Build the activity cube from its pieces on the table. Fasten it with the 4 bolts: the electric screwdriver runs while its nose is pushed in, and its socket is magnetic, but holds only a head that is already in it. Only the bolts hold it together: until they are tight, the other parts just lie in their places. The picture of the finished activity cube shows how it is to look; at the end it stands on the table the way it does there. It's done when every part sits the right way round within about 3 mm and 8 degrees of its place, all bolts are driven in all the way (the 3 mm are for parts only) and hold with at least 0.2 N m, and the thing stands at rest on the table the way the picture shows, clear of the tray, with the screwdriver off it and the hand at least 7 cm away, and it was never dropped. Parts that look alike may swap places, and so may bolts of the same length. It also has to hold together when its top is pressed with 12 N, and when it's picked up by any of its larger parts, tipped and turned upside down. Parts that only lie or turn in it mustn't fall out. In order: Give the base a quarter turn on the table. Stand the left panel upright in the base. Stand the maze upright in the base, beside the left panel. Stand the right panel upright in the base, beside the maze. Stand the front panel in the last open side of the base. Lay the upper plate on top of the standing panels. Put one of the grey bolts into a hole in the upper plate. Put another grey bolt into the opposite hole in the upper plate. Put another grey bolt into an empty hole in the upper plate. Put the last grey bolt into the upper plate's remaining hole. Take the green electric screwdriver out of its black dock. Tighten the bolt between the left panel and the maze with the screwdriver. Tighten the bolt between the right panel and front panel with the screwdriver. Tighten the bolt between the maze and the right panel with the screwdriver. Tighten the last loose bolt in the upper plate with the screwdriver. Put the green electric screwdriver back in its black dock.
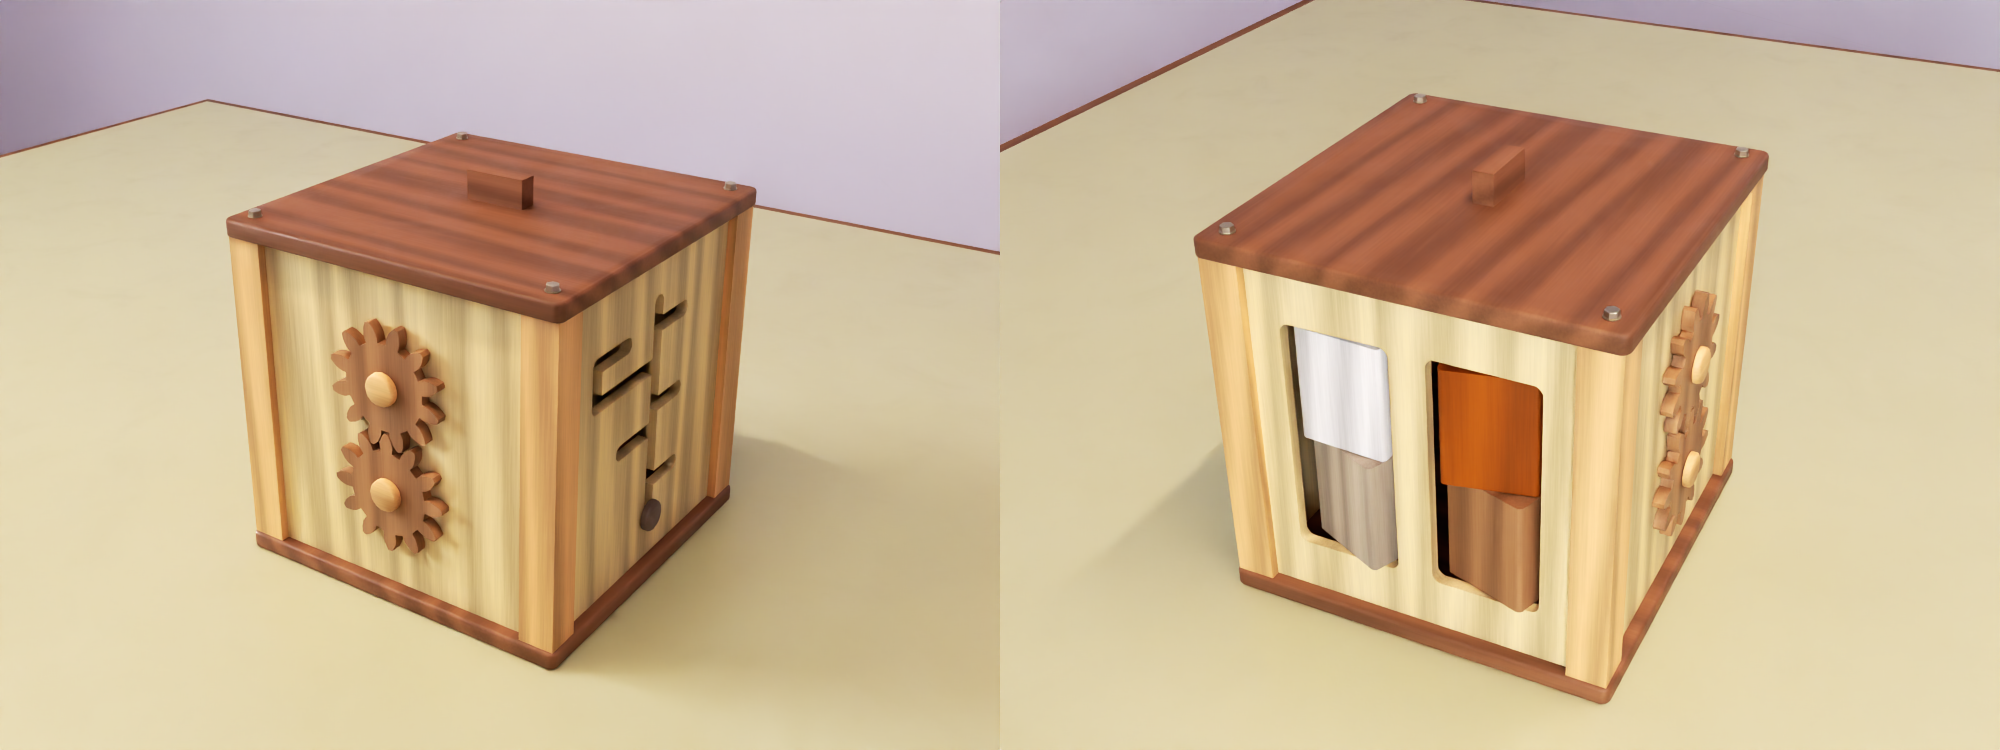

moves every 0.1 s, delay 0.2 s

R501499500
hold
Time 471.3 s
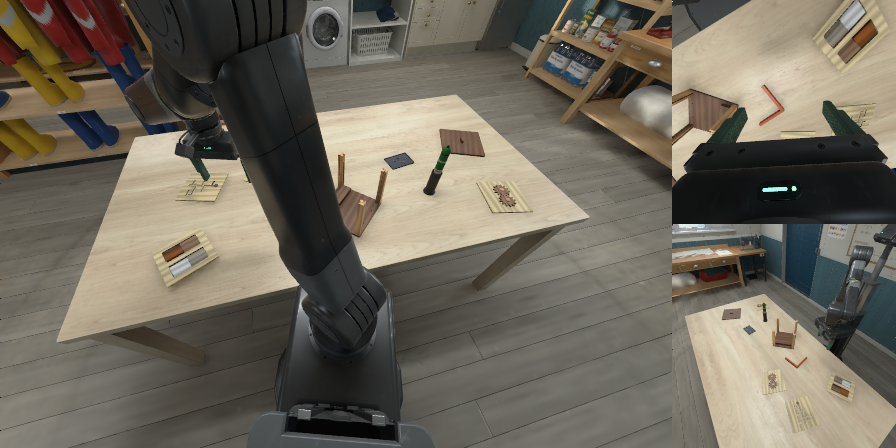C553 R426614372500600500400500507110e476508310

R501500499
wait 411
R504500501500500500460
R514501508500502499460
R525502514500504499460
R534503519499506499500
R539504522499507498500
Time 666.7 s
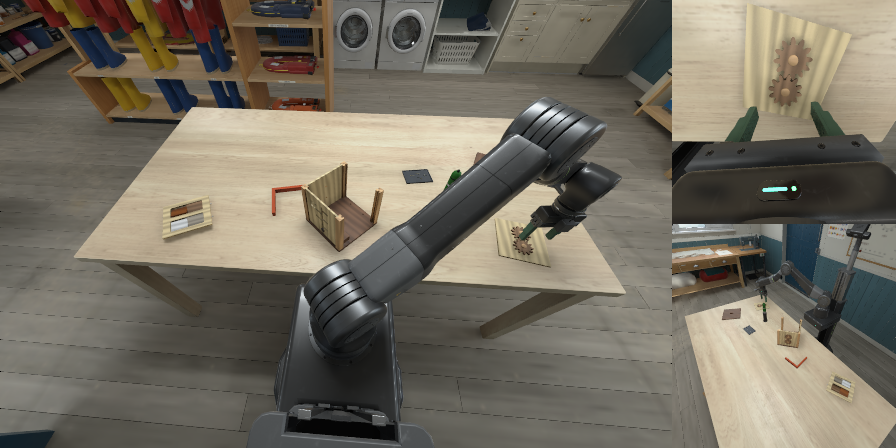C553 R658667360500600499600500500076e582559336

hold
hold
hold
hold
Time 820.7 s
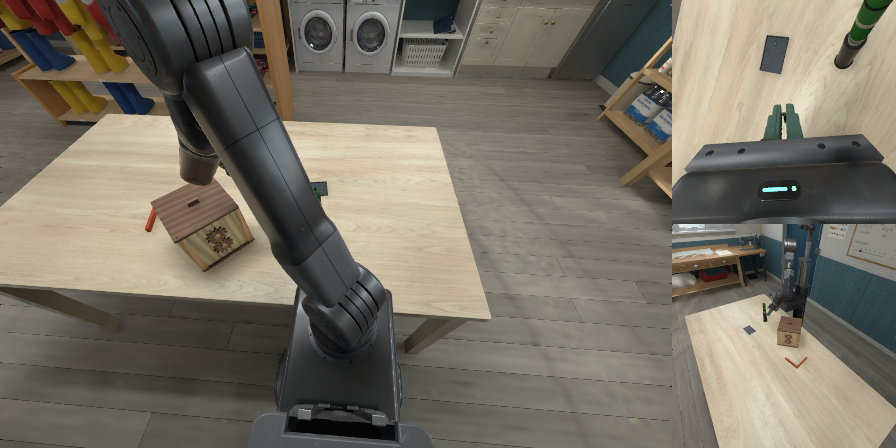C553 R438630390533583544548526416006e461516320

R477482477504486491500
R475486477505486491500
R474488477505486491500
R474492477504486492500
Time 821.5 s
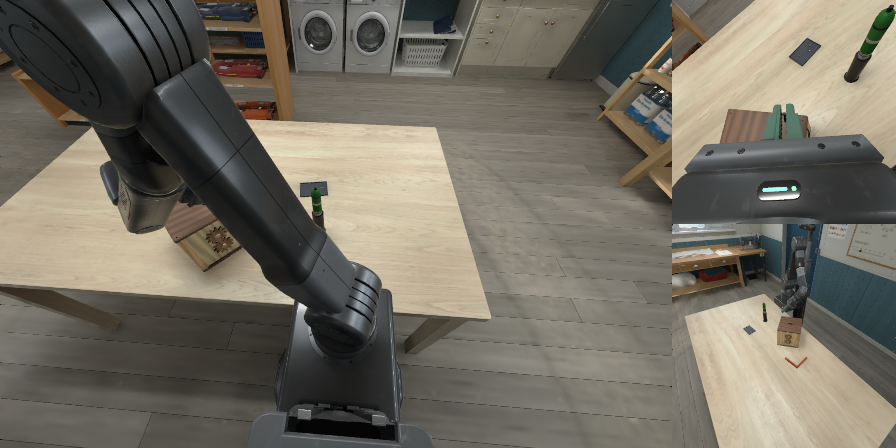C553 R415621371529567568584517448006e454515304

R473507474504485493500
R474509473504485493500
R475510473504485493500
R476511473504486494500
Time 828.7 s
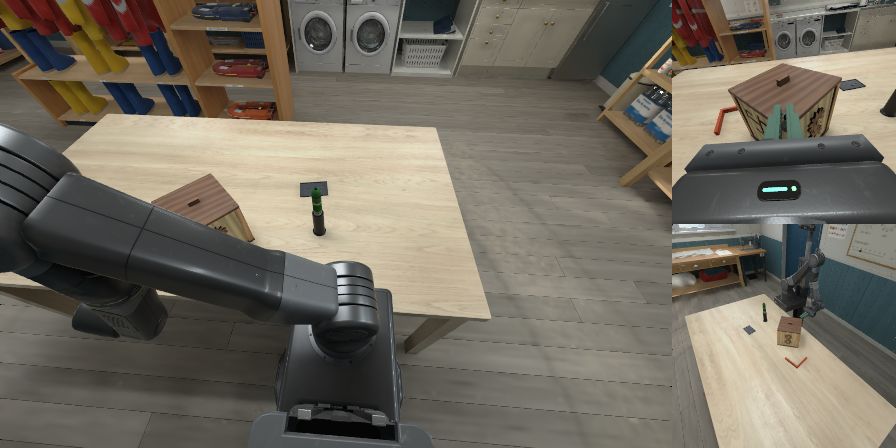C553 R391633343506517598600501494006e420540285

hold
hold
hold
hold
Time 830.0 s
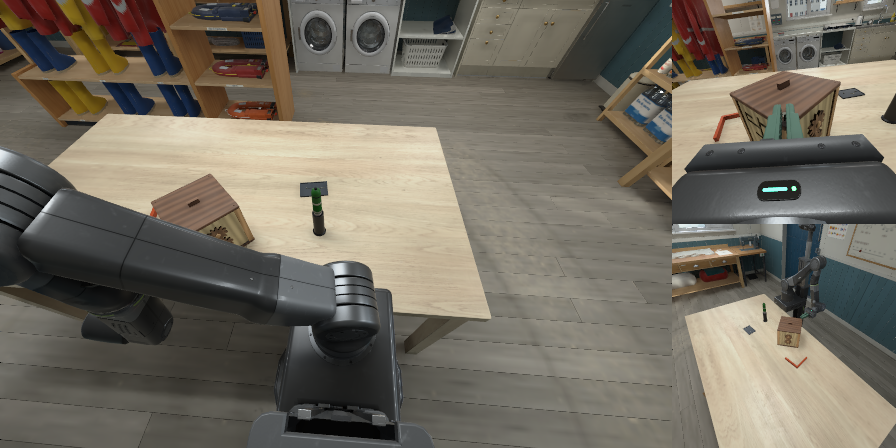C553 R390634343506513599600501494006e419542284

hold
R501501501
hold
R500500501
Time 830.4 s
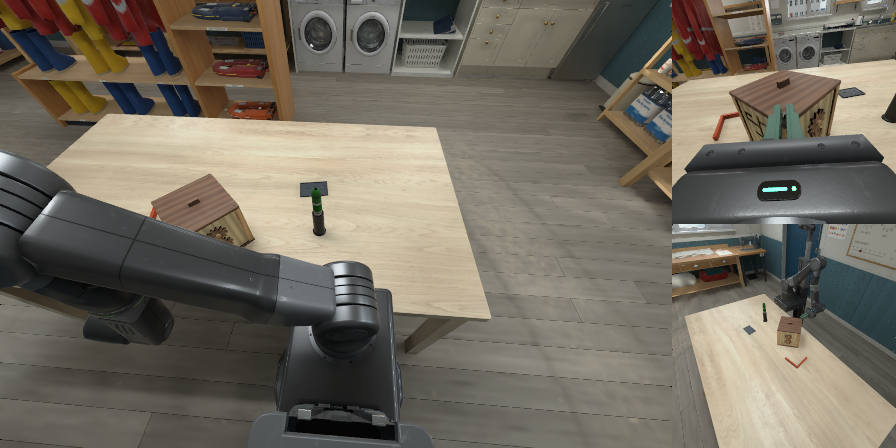C553 R390634343506513599600501494006e418542284

hold
R500500500
hold
R501501499
hold
R502501500
hold
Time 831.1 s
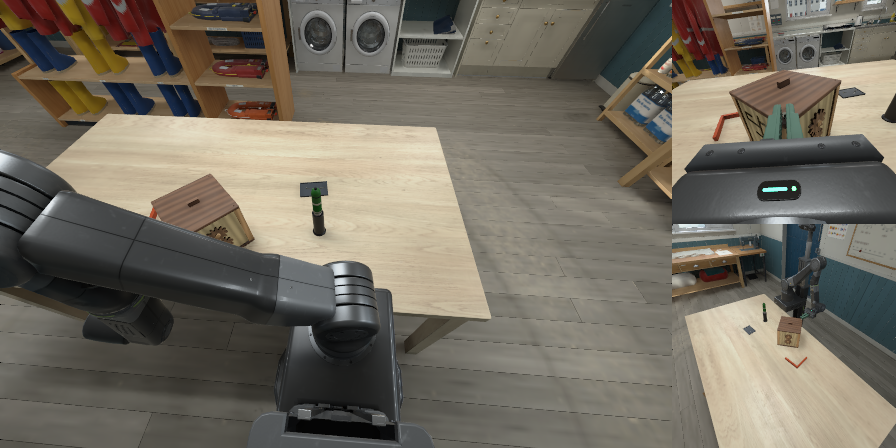C553 R390634343506512599600501494006e418542284

R502501501
R501501501
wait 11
R501500500
R501499501
hold
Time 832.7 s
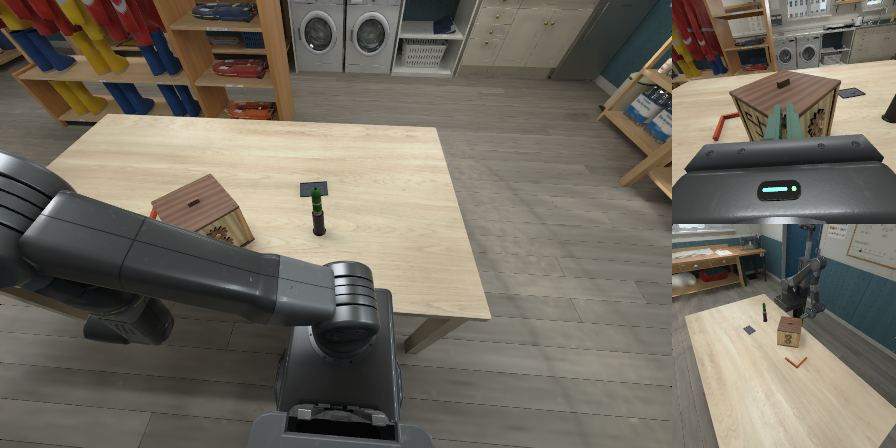C553 R390634343506513599600501494006e418542284

R501500500
hold
R500500501
R499500500
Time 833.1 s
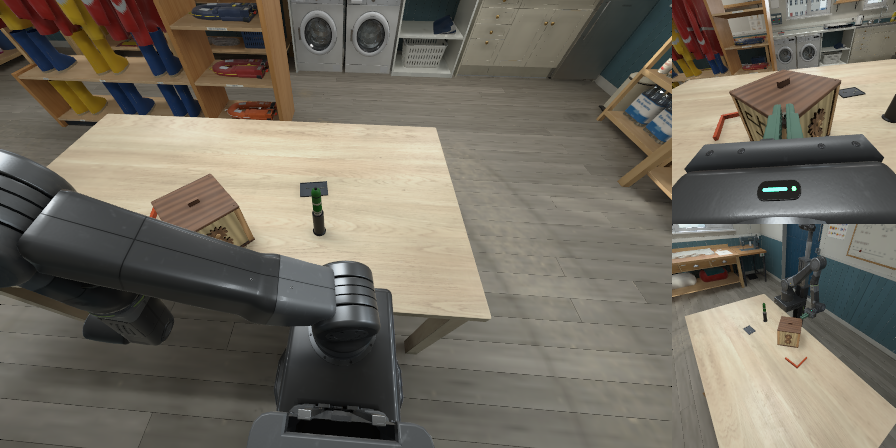C553 R390634343506513599600501494006e418542284

R500500499
hold
R501500499
R502500499
hold
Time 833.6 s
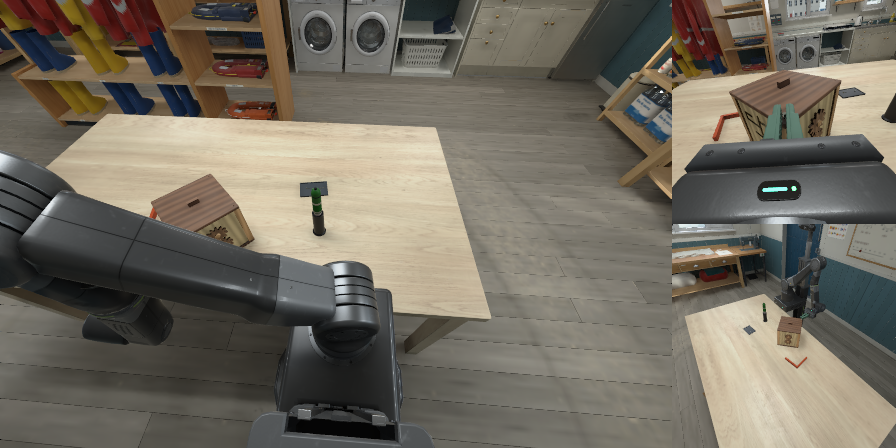C553 R390634343506513599600501494006e418542284

R502500500
R502500501
R502500502
R501500502
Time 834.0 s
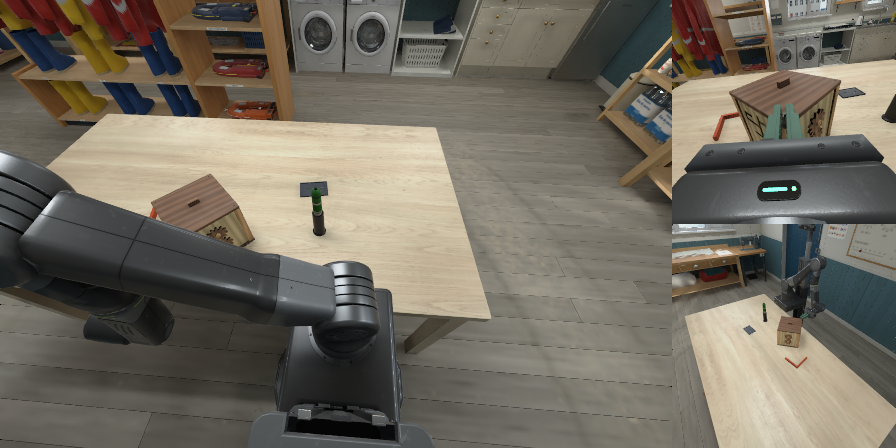C553 R391635343506513599600501494006e419542284

R500500502
hold
R499500501
hold
hold
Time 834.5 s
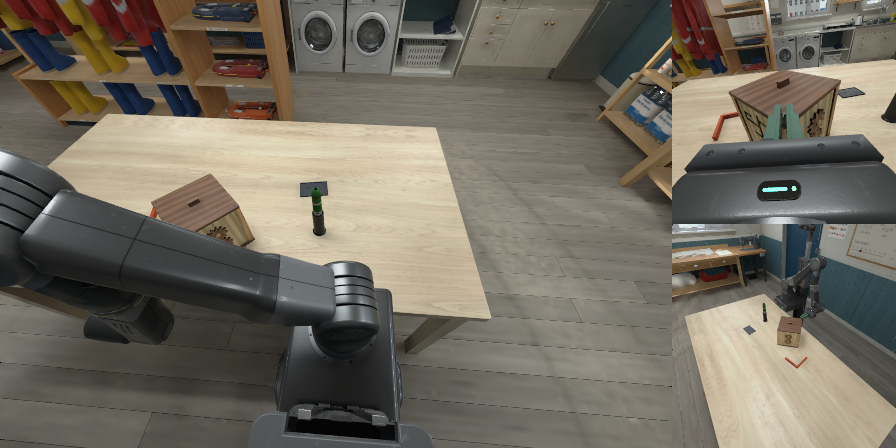C553 R390634343506513599600501494006e418542284

R501501500
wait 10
R501501500499500500514
R501501500499500500505
hold
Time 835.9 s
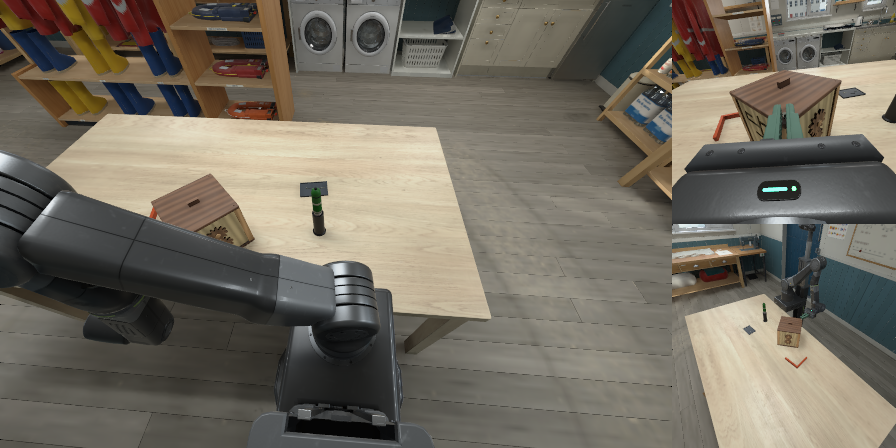C553 R390634343506513599600501494008e418542284

hold
hold
hold
hold
hold
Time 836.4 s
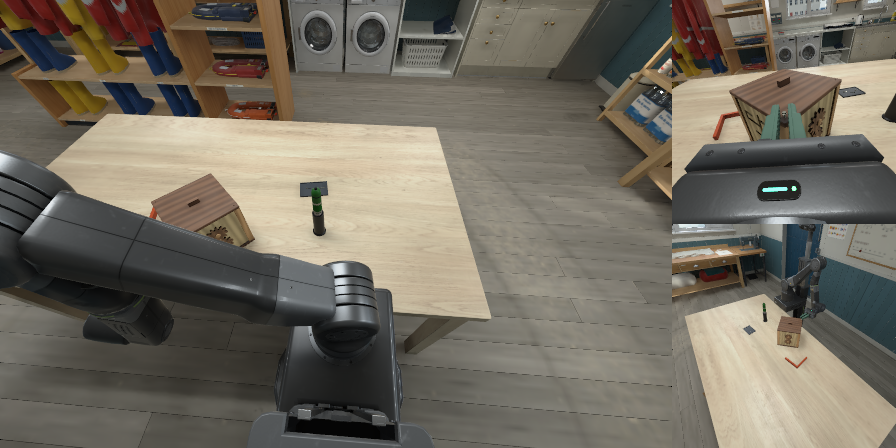C553 R390635343506513599600501494011e418542284

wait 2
R501497500
R501492499
R501487496
R501484493
R501483490
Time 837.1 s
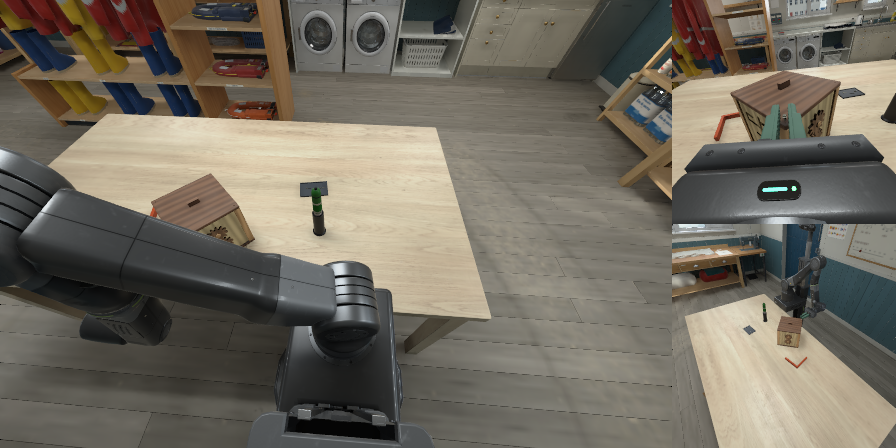C553 R390631341506513599600501494011e420540283

R500483488
R500486490
hold
R501499500
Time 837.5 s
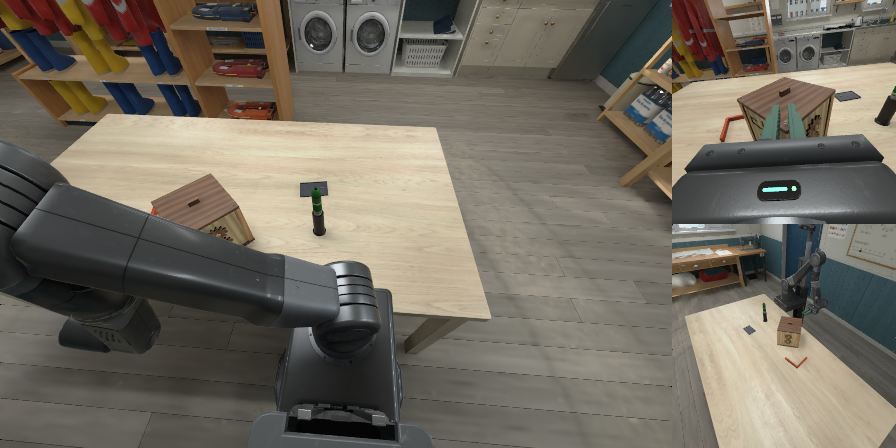C553 R390625337506513599600501494011e425535280

hold
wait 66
R501499500500500500503
R504498502501502502500
R508496506502506506500
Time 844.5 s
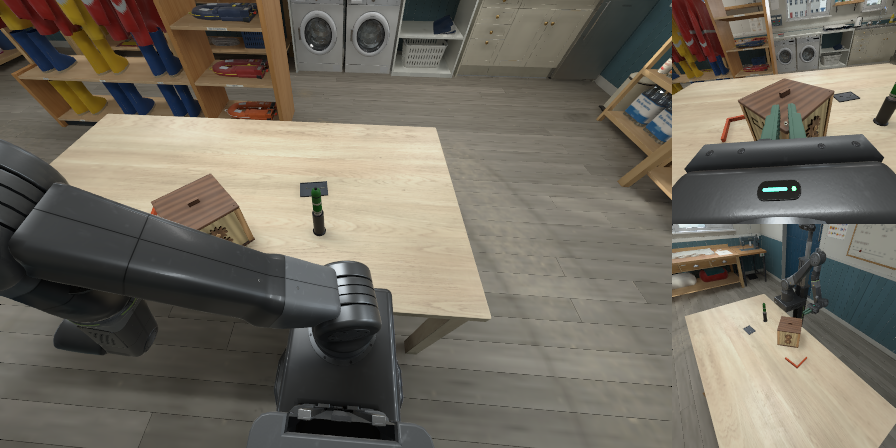C553 R390625337506513599600501494011e425535280

R512494509502509509500
R514492510503511510497
R516492511504513511500
R516493512504514511500
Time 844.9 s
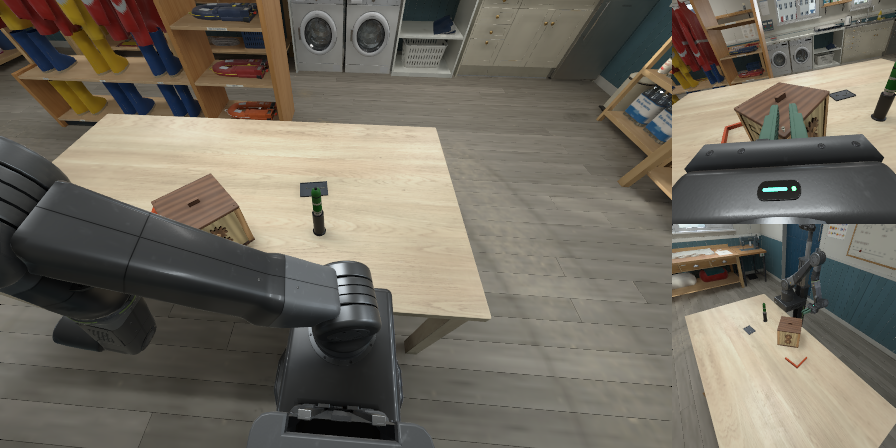C553 R394623339514512598598511484014e425535282

R516493512504513511500
R518493512504513512500
R518494512504514512500
R517494512505514511500
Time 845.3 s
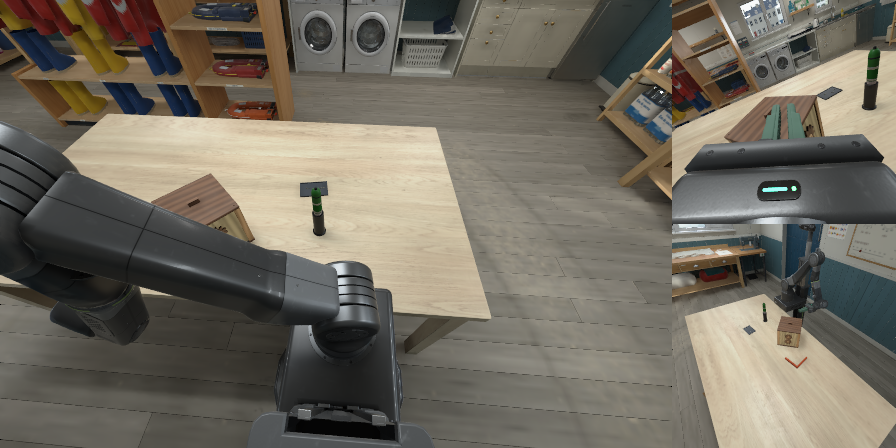C553 R400619344532510594589529466009e425534286

R517495512505513511500
R518495512505513512500
R518496512505514512500
R517497512505514511500
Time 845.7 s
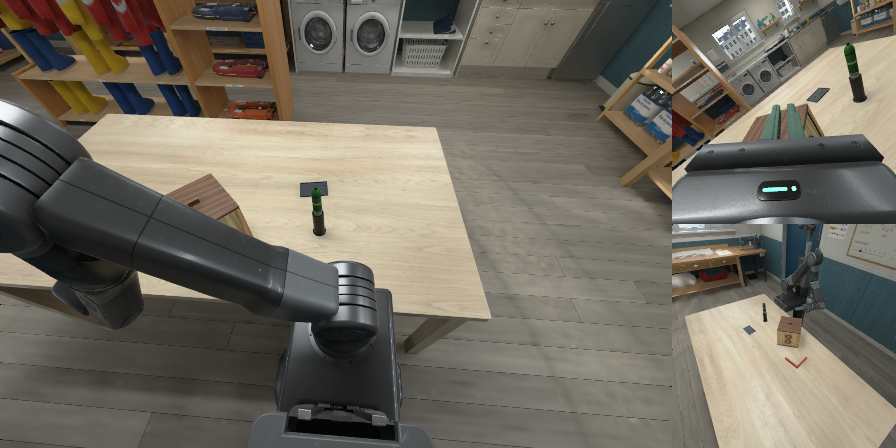C553 R408617349550511586574547452009e426534291

R517498512505513511500
R517498513505513511500
R517499513505513511500
R517500513506514511500
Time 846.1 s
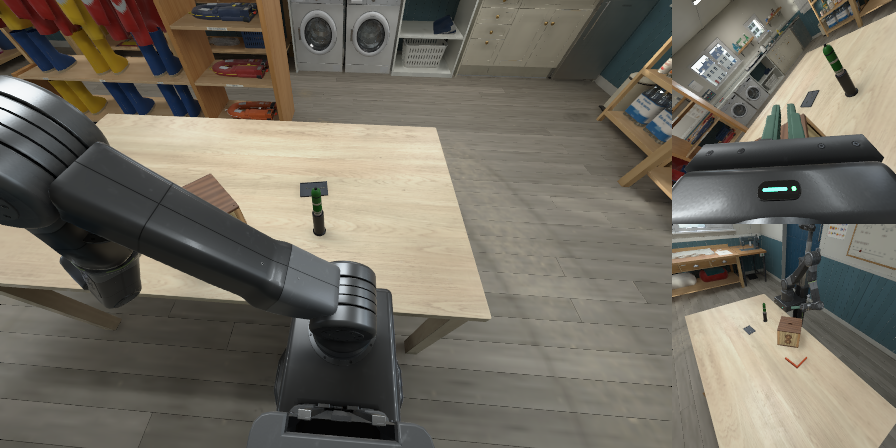C553 R415616355564514575553563443009e427533298

R517500513506514511500
R517501513506513511500
R518502513506513511500
R518503513506514511500
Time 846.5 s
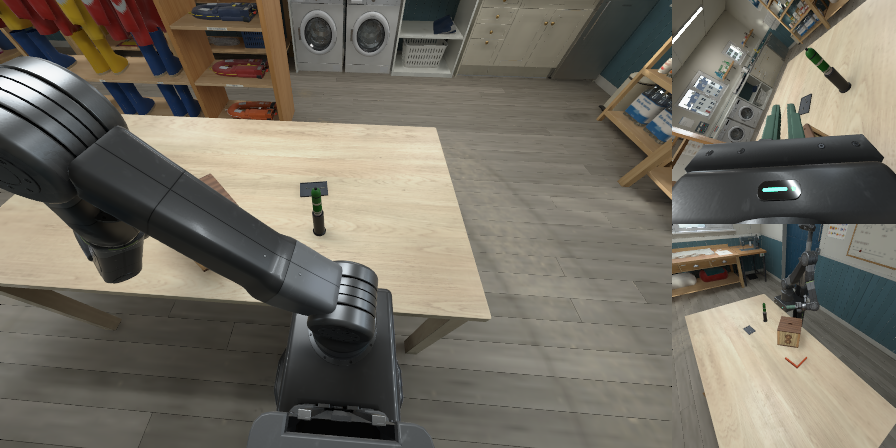C553 R422616360576520562528575440009e430532304

R517503514505514511500
R517504514505513510500
R517505514506513510500
R517506514506514511500
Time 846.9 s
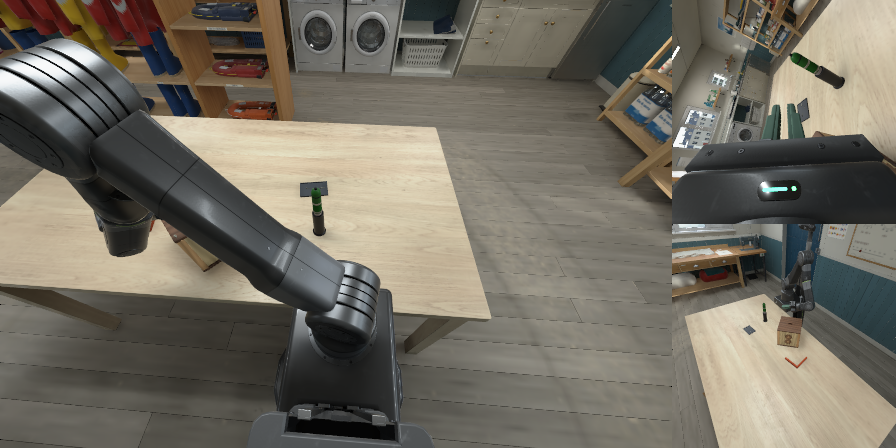C553 R430618366584529546503583444009e433531312

R517506514506514511500
R517507514506513510500
R516508514506513510500
R516508514506514510500
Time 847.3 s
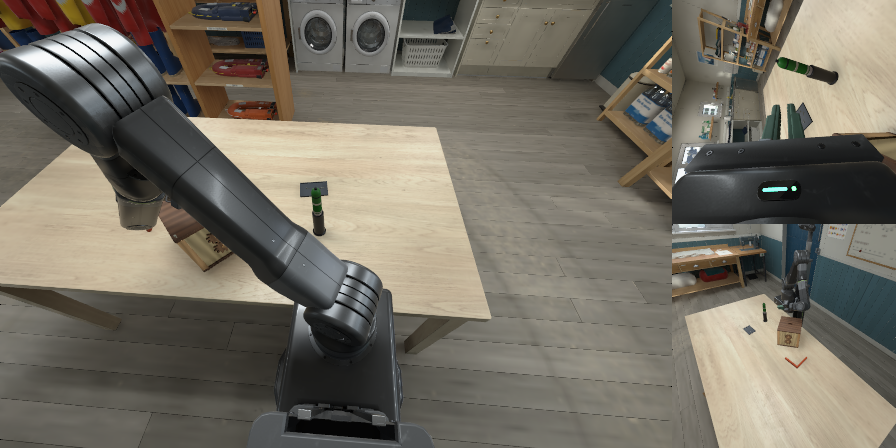C553 R437621373587539531478586454009e437530319

R517509514506514510500
R517511515506514510500
R516511515506514510500
R516512514506514510500
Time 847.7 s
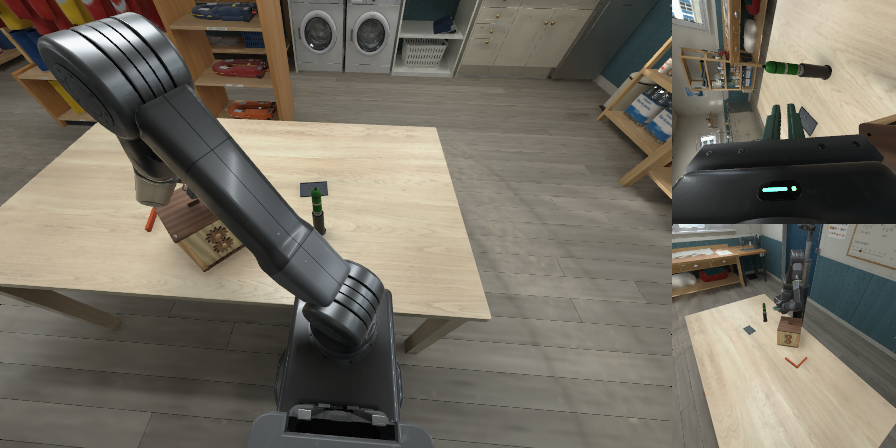C553 R444625379585550517456585469009e441530327

R515512514507514510500
R515512515506514510500
R515513515506514510500
R514514515506514510500
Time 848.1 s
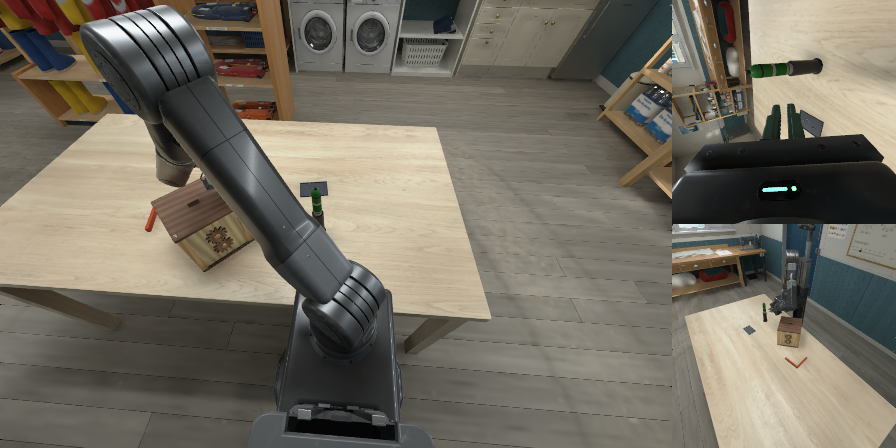C553 R451631386579561504439579489009e446530334

R514515515506514509500
R514515515506514509500
R513515515506514510500
R514516515506514510500
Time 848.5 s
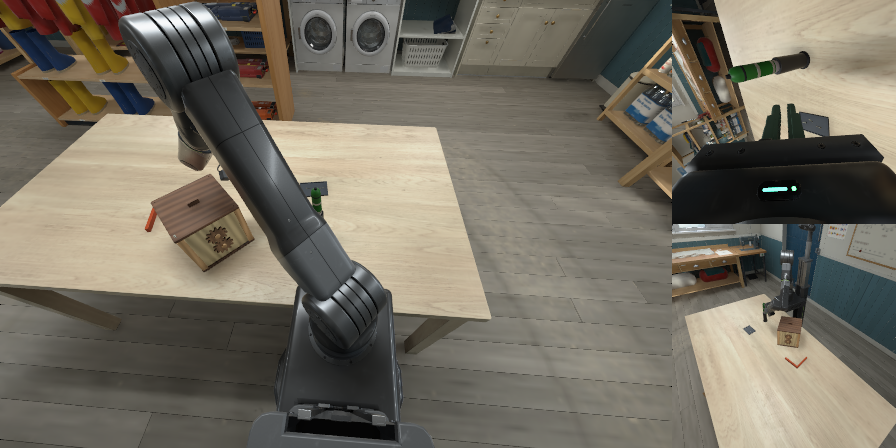C553 R457637393569572493429569511009e451531342

R514516515506514510500
R513516516507514509500
R513517517507515509500
R513518518506515510500
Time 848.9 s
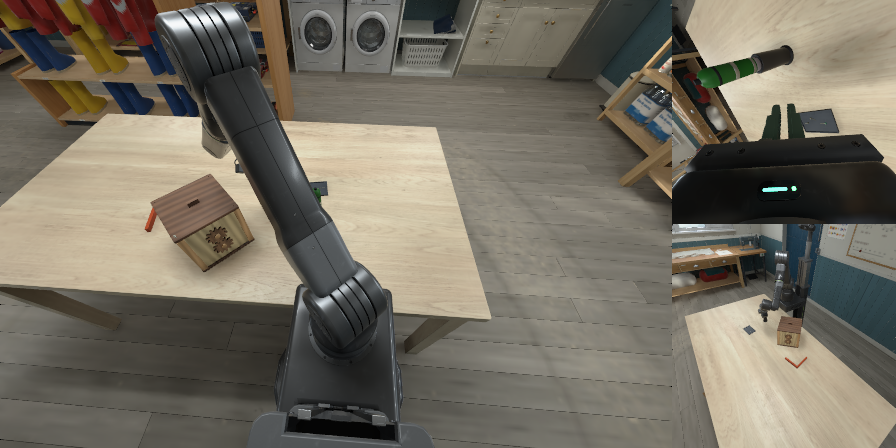C553 R462645400555583487424556533009e457533349

R514517518506514510500
R514517517507514509500
R514517518507514509500
R513517519507514509500
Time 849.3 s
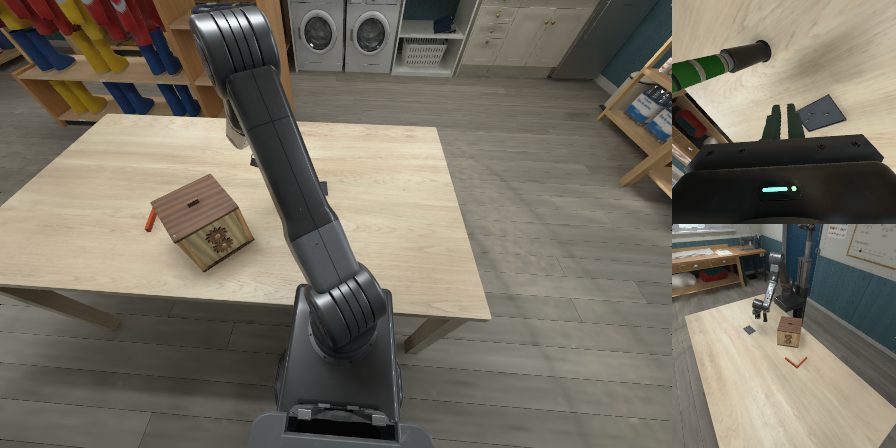C553 R468653409539591484427541555009e464535356

R514518519507514509500
R515518519507514509500
R515518520507514509500
R515518520507514509500
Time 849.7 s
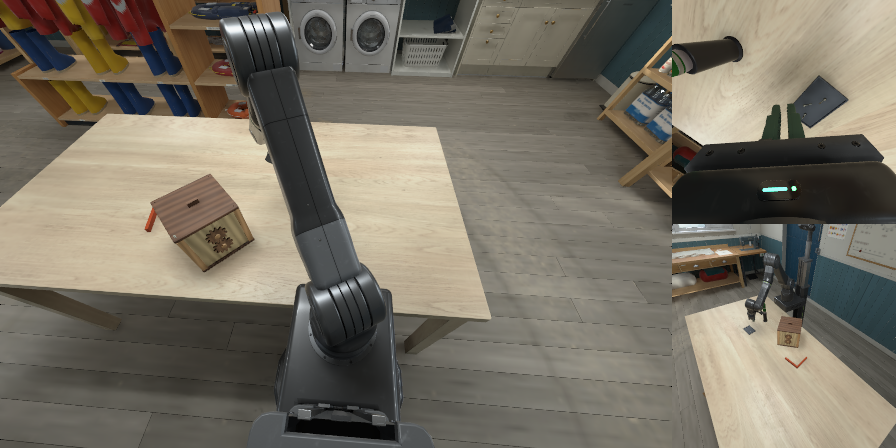C553 R474662417523596487437525574009e471539363

R516518519507514508500
R516516518507514508500
R515515517506512507500
R513513515506510506500
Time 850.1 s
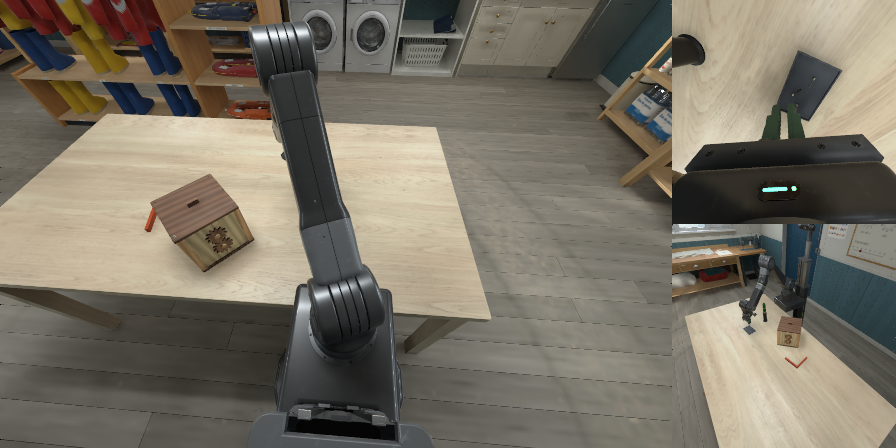C553 R481670427508599494453510588009e478543369

R509508509504507504500
R504502503
hold
hold
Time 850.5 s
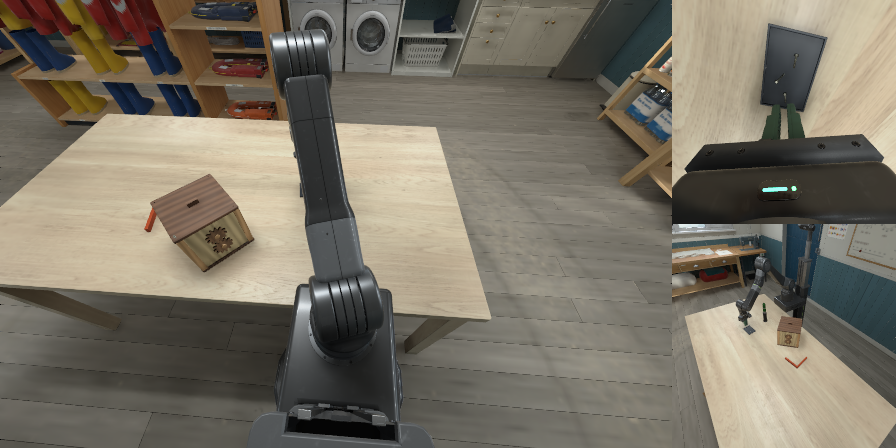C553 R485675432500600500465500594009e482546372

hold
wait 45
R499501499
R496505498
R493508497
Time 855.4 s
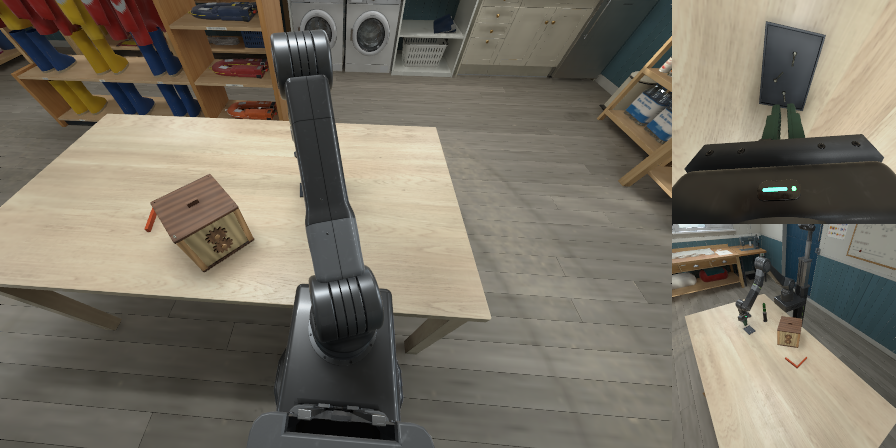C553 R485675432500600500464500593009e482546372

R491510496
R492510496
R494510497
R496508498
